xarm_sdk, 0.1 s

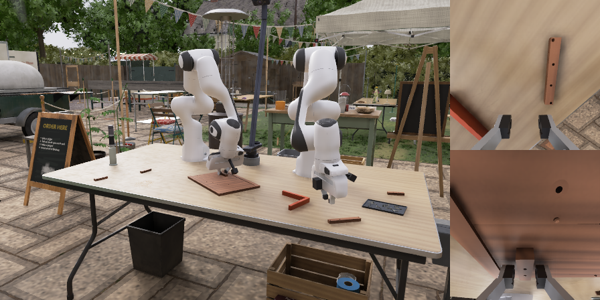R 300 -33 24, -18 -29 -94, 85 -53 0, 26. L 590 545 74, -6 8 -100, 79 62 0, 34. Camera 1811 739 511, -87 -44 -21, -45 89 0
right.set_servo_cartesian([299.8, -32.9, 24.2, 179.8, 19.8, 58.0])
right.set_gripper_position(272)
left.set_servo_cartesian([590.3, 545.3, 74.5, 179.9, -5.6, 128.1])
left.set_gripper_position(357)

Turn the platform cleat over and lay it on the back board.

right.set_servo_cartesian([299.7, -31.6, 31.2, 179.7, 19.7, 57.9])
left.set_servo_cartesian([611.7, 563.4, 73.7, 180.0, -20.8, 127.6])
